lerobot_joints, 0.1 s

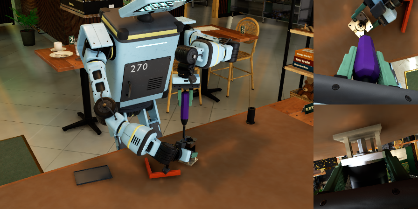R joints 70 16 -70 49 124 -76 76, 481 -17 45, -37 82 -43, -91 -41 0, 60. L joints 107 8 -81 89 87 -98 50, 458 -27 277, 2 -1 -100, -50 -87 0, 32. Torso joints 467. Camera 1559 -826 870, -78 47 -40, 52 86 -1
{"right_j1.pos": 69.7, "right_j2.pos": 16.2, "right_j3.pos": -69.8, "right_j4.pos": 49.3, "right_j5.pos": 123.7, "right_j6.pos": -75.5, "right_j7.pos": 76.3, "right_grip.pos": 54, "left_j1.pos": 106.8, "left_j2.pos": 8.3, "left_j3.pos": -80.9, "left_j4.pos": 88.8, "left_j5.pos": 87.4, "left_j6.pos": -97.8, "left_j7.pos": 50.0, "left_grip.pos": 29, "t1.pos": 466.5}

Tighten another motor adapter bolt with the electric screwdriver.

{"right_j1.pos": 69.8, "right_j2.pos": 16.2, "right_j3.pos": -69.8, "right_j4.pos": 49.3, "right_j5.pos": 123.6, "right_j6.pos": -75.4, "right_j7.pos": 76.4, "right_grip.pos": 49, "left_j1.pos": 106.4, "left_j2.pos": 8.3, "left_j3.pos": -81.4, "left_j4.pos": 88.9, "left_j5.pos": 86.9, "left_j6.pos": -97.4, "left_j7.pos": 50.1, "left_grip.pos": 24, "t1.pos": 466.0}
